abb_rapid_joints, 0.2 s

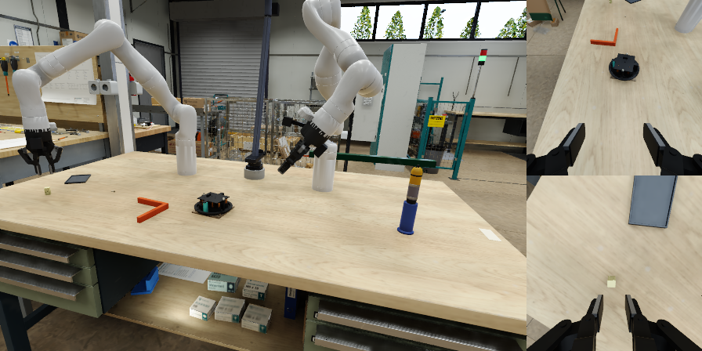R joints -27 44 18 81 -15 57 -91, 498 -664 105, 0 0 -100, -64 77 0, 30. L joints 13 31 38 107 -55 77 -39, 471 236 200, 0 -61 -79, -100 0 0, 76. Camera 1278 377 410, -93 -24 -29, -26 96 3
T_ROB_R: MoveAbsJ [-27.1,44.4,18.4,81.0,-15.1,57.1,-91.1], vmax, fine, tool0;
T_ROB_R: g_MoveTo 30.2;
T_ROB_L: MoveAbsJ [13.4,30.8,38.3,107.1,-54.6,77.4,-39.4], vmax, fine, tool0;
T_ROB_L: g_MoveTo 75.7;

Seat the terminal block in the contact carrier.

T_ROB_R: MoveAbsJ [-27.4,46.3,18.5,82.0,-16.2,54.1,-91.7], vmax, fine, tool0;
